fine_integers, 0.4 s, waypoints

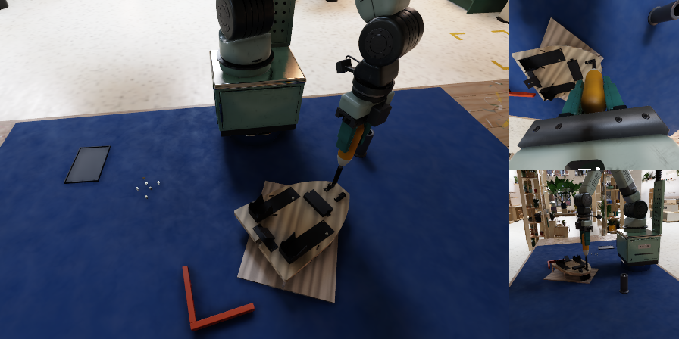R 346 155 230, 0 0 -100, -39 92 0, 35. Camera 740 -129 633, -65 12 -75, 16 99 2
34592,15459,23035,-6234,30784,46,3467

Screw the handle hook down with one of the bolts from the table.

34255,15162,22887,-6219,30711,117,28
